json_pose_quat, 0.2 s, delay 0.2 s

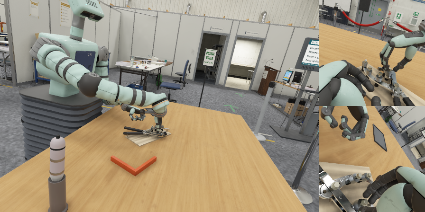R 604 -86 52, 11 5 -99, -9 99 4, 13, tips 12 26 104, 20 52 105, 5 52 105. L 483 -55 54, 44 -74 -50, -86 -51 0, 4, tips 15 -27 90, 15 -52 91, 5 -36 62. Base. Camera 739 -944 449, -16 94 -30, 97 21 14
{"right": {"position": [0.604, -0.086, 0.052], "rotation": [0.055, -0.046, 0.997, 0.020], "gripper": 0.013, "thumb": [0.012, 0.026, 0.104], "index": [0.020, 0.052, 0.105], "middle": [0.005, 0.052, 0.105]}, "left": {"position": [0.483, -0.055, 0.054], "rotation": [0.248, 0.753, -0.430, 0.432], "gripper": 0.004, "thumb": [0.015, -0.027, 0.090], "index": [0.015, -0.052, 0.091], "middle": [0.005, -0.036, 0.062]}, "base": [0.000, 0.000, 0.000]}

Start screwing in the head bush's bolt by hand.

{"right": {"position": [0.604, -0.087, 0.053], "rotation": [0.054, -0.046, 0.997, 0.020], "gripper": 0.004, "thumb": [0.012, 0.031, 0.104], "index": [0.020, 0.048, 0.105], "middle": [0.005, 0.047, 0.105]}, "left": {"position": [0.482, -0.055, 0.054]}}
